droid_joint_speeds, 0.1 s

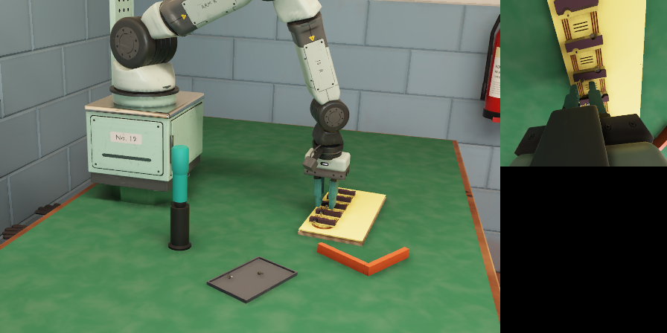R joints 18 57 20 110 -32 17 -58, 446 -18 37, 2 14 -99, 99 -14 0, 21. Camera 577 -1385 552, -21 93 -31, 97 24 4

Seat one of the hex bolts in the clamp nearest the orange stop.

[0.39, -0.16, 0.15, 0.08, -0.02, 0.16, -0.24, 0.66]
